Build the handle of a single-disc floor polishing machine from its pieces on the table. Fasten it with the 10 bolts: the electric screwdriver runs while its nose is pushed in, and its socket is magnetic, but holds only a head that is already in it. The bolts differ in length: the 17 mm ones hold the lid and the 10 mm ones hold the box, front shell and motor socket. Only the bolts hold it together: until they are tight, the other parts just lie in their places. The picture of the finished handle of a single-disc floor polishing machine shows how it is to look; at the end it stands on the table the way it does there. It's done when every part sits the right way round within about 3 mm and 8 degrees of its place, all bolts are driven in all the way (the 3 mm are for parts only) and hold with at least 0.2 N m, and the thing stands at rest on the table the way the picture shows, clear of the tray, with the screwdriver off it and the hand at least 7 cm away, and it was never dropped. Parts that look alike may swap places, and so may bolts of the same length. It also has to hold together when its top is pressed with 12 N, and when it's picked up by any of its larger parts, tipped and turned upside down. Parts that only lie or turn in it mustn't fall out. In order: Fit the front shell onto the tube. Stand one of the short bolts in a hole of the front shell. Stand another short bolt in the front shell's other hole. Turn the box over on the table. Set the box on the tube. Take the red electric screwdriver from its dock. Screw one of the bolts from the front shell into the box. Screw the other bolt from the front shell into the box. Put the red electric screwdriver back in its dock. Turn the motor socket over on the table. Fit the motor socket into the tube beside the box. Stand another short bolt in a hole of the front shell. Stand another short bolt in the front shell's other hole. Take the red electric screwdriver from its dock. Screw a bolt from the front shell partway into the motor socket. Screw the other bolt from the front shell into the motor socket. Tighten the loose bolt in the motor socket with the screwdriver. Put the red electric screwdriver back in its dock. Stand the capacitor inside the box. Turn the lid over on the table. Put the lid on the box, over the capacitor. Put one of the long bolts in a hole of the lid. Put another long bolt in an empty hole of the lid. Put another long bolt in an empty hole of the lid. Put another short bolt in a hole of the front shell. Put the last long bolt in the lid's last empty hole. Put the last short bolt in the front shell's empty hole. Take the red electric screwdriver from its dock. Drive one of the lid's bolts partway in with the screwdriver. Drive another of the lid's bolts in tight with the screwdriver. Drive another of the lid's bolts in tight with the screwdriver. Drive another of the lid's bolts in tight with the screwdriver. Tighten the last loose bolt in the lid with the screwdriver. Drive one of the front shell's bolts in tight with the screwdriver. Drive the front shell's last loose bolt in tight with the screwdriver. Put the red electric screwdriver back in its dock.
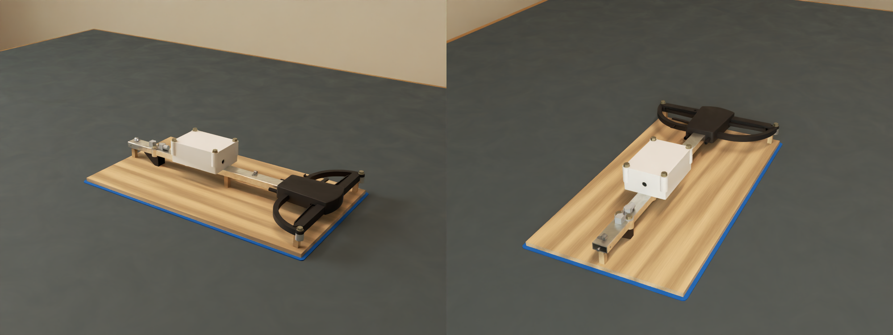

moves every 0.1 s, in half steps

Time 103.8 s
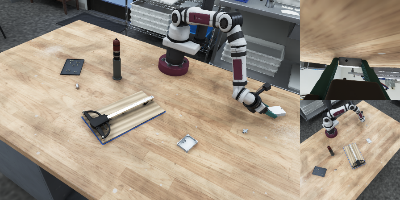C541 R655672436583552518479500598051

R500500500500500500497
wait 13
R500490500
R498478501
R487458498500500506500
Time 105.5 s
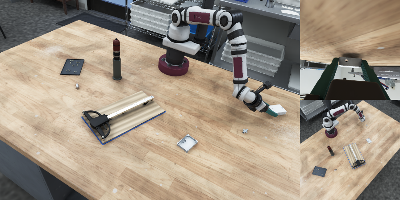C541 R655669437583553518479500598051

R468440493499502517500
R444440489498504534500
R419450482496504552500
R400462475495504563500
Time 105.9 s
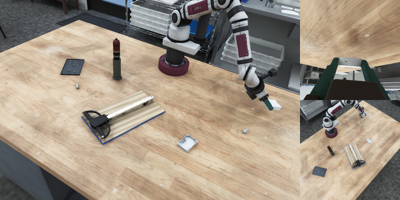C541 R642658434566574514482497598051

R389468475495506569500
R386474473495508571500
R385478470494508573500
R383484470494508573500
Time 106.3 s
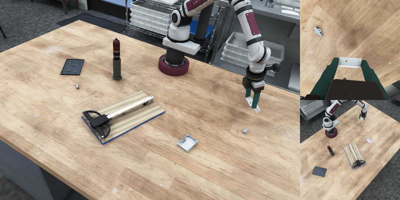C541 R618653428524597509490494599051

R381490471494508573500
R380494471493508576500
R380498473493506576500
R382502473492506574500
